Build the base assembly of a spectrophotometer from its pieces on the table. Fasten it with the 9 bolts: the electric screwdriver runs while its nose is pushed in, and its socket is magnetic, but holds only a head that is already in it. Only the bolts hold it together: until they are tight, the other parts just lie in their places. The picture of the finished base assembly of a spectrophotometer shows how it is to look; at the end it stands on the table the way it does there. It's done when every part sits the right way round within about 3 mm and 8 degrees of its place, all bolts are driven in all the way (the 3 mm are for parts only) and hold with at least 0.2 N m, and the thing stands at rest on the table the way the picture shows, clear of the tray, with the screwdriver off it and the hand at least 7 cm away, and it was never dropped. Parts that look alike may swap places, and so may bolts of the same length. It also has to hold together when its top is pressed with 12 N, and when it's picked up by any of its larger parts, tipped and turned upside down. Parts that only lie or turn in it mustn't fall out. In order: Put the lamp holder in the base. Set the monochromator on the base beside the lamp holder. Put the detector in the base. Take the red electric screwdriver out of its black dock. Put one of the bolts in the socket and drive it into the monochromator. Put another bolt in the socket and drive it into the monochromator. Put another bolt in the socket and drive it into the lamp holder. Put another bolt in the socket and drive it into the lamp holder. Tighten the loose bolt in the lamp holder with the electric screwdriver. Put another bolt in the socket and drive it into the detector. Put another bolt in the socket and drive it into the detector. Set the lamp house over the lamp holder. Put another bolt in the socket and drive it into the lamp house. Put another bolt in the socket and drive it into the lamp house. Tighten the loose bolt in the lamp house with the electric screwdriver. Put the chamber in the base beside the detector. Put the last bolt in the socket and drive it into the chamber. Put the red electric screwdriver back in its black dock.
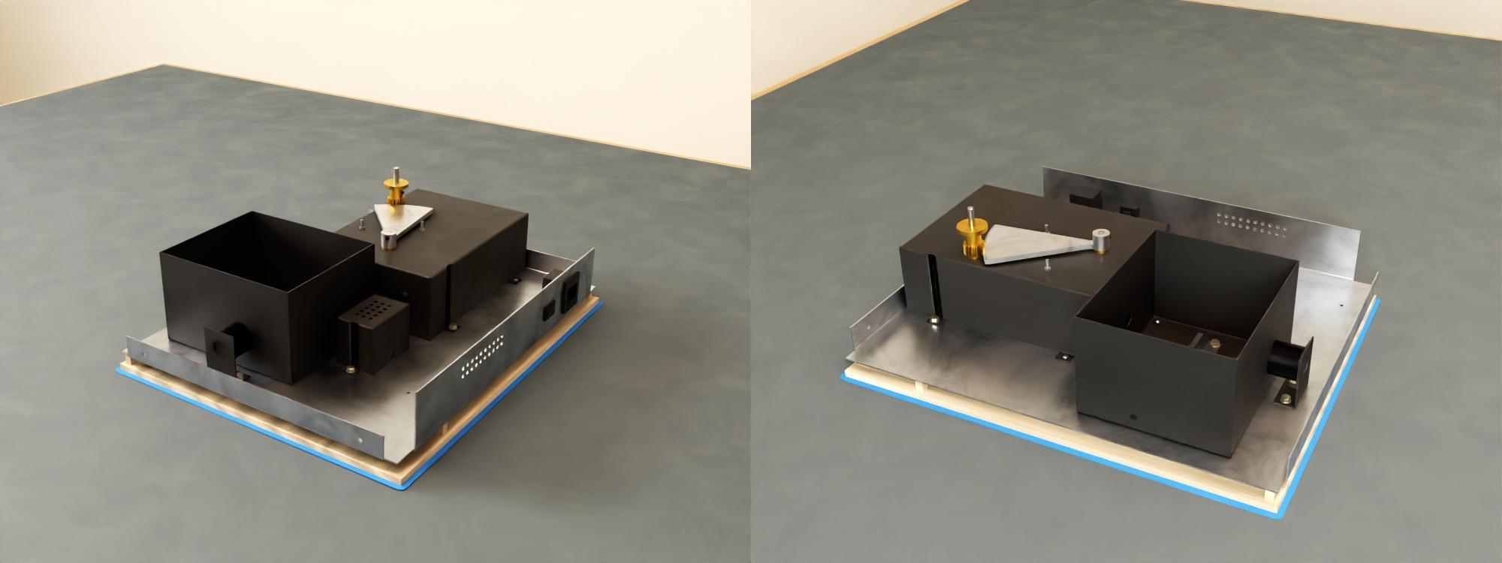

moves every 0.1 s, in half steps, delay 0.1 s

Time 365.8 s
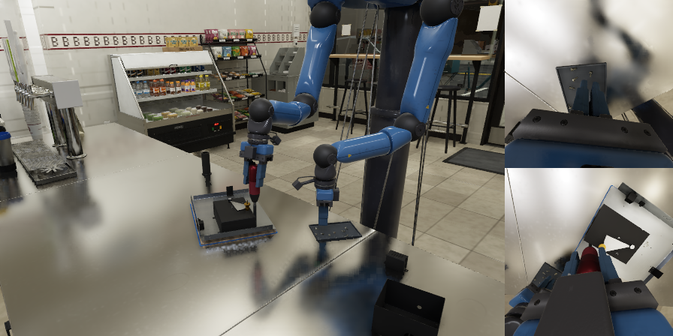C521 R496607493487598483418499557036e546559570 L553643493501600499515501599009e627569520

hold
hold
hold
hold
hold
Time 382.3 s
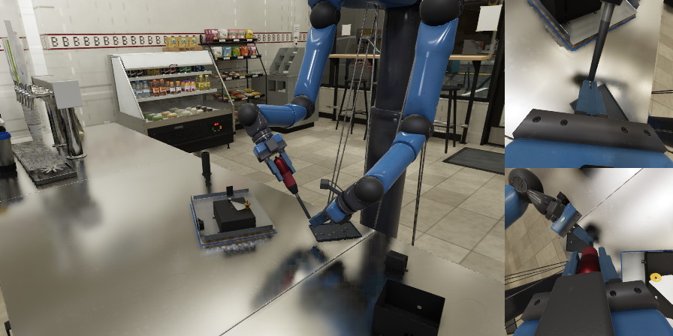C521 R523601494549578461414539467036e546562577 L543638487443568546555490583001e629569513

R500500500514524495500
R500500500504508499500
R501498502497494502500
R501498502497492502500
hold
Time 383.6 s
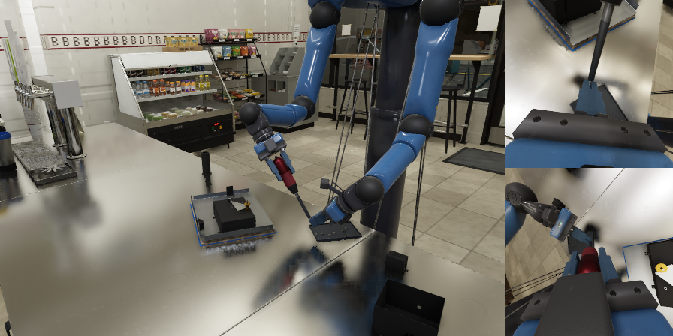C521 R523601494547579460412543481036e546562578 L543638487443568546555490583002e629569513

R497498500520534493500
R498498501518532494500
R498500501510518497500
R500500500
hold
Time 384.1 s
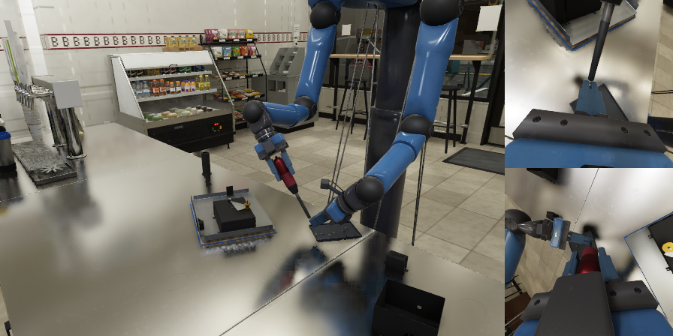C521 R523601494542582460413548508036e548563579 L543638487443568546555490583002e629569513

hold
hold
hold
hold
L501500502500500500514
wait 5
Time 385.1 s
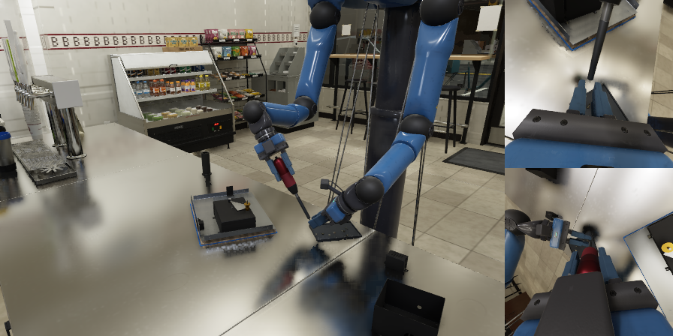C521 R523601493541582461412548508036e548563579 L543638487443568546555490583016e629569513

hold
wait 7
R500494503
R497492502
R497488502
R495484504
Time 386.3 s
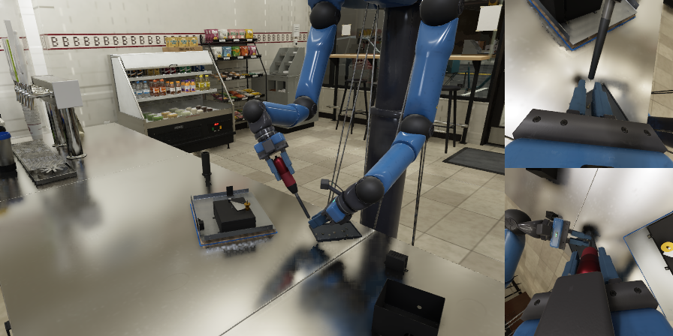C521 R522600494541582461413548508036e548563579 L543638487443568546555490583016e629569513

R492482503
R491482504
R494486505
R497490502
R498492501
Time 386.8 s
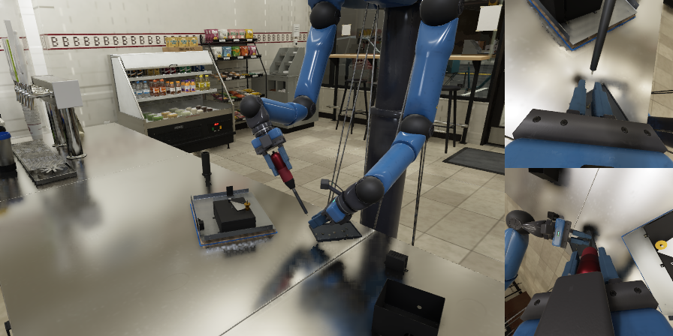C521 R520597495541582461413548508036e547562578 L543638487443568546555490583016e629569513

hold
hold
hold
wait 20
R497492502
R488480504500502500500
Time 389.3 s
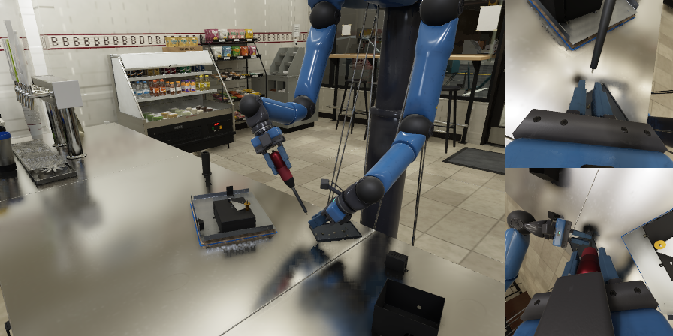C521 R520596495541582461413548508036e546562578 L543638487443568546555490583016e629569513

R468470501501506504500
R439468495501516512500 L503500500499502498500
R414472494502524516500 L512500503494506495494
R397480499506532521500 L529500506486514485500
R390486507509536523500 L543500508481520477500
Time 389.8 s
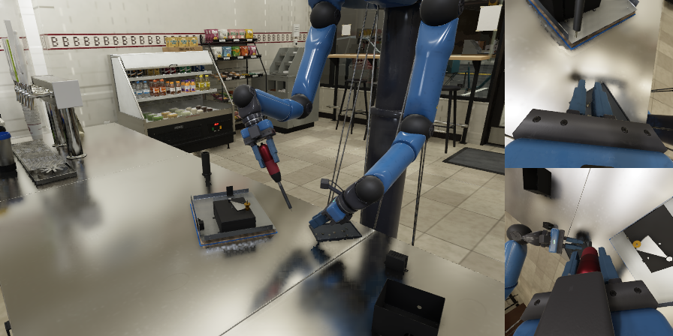C521 R504589494527586457410539522036e540559575 L545639487447572545557491582016e630569515

R389490515513538520500 L550500507477520475500
R391492524516538518500 L553500508474520475500
R393494530519538516500 L555500507471520474500
R396496538524538515500 L554500505470518473500
R401498548525538514500 L554500505470516473500
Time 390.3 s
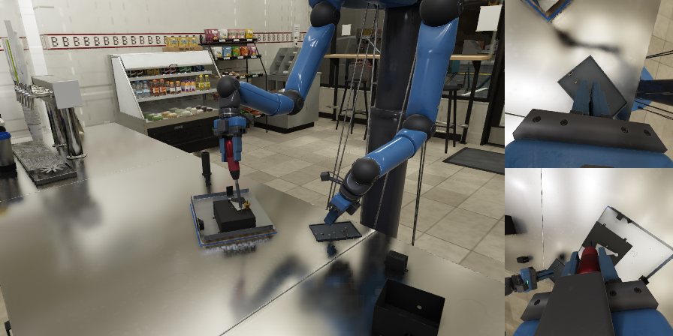C521 R477588499499594465418519554036e533555572 L558639489472590534569494573009e635570520

R415510550524534509500 L555500504469514475500
R441528541521526504500 L555498504466512478500
R467542529514516502500 L550502503467510479500
R491552514 L537510503476506485500
R504548505 L523516501486504491500
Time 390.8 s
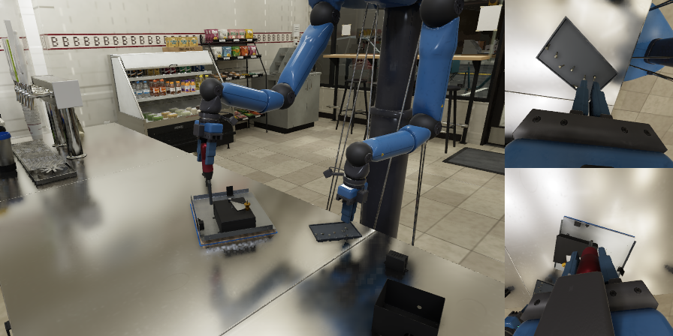C521 R456595510486598487435501576036e526549569 L574639490498600504576499564009e645570527

R507534500 L510518500
R504518499 L503514500
hold
hold
L500500500
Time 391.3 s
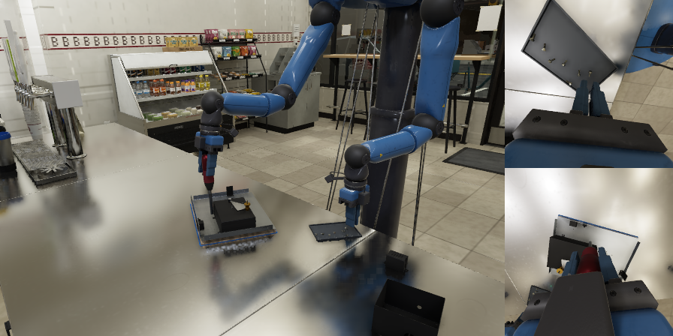C521 R457603510486598487435501576036e527550569 L576643490501600500577500564009e645570527

hold
hold
hold
hold
hold
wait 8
